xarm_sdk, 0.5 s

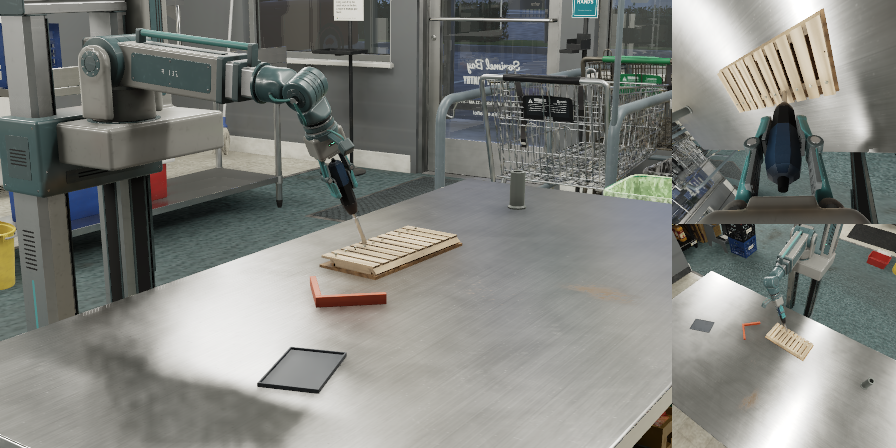R 556 139 169, 10 40 -91, -37 -83 -41, 30. Base. Camera 1687 -1412 578, -58 78 -25, 81 59 -1
arm.set_servo_cartesian([555.6, 138.9, 169.0, -155.8, 4.1, -22.3])
arm.set_gripper_position(267)
base.move(0.0, 0.0, 0.0)

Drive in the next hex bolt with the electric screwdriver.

arm.set_servo_cartesian([558.5, 158.8, 190.2, -171.9, 1.3, -23.0])
arm.set_gripper_position(180)
base.move(0.0, -0.1, 0.0)
